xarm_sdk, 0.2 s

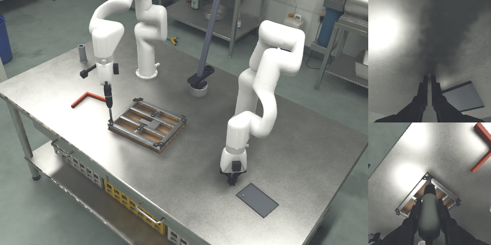R 511 -131 994, 0 0 -100, -66 -75 0, 31. L 424 503 787, 14 14 -98, -70 71 0, 7. Camera 1370 960 1989, -60 -46 -66, -63 78 3
right.set_servo_cartesian([511.1, -131.3, 994.1, -179.9, -0.3, -41.7])
right.set_gripper_position(294)
left.set_servo_cartesian([423.9, 502.5, 787.5, 180.0, 11.6, -135.3])
left.set_gripper_position(68)

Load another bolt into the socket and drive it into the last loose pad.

right.set_servo_cartesian([509.8, -130.9, 987.0, -179.6, -0.3, -41.8])
right.set_gripper_position(0)
left.set_servo_cartesian([424.4, 502.8, 785.5, 180.2, 11.9, -135.3])
left.set_gripper_position(81)
